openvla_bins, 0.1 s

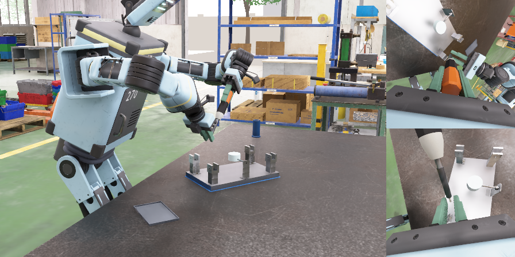R 59 34 1629, 37 65 67, 81 13 -58, 15. L 125 -106 1692, -37 86 -34, -28 -45 -85, 30. Base. Camera 558, 0 -97 -22

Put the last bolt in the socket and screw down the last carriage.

127 125 124 128 129 129 36 128 128 128 128 128 128 0 128 128 128
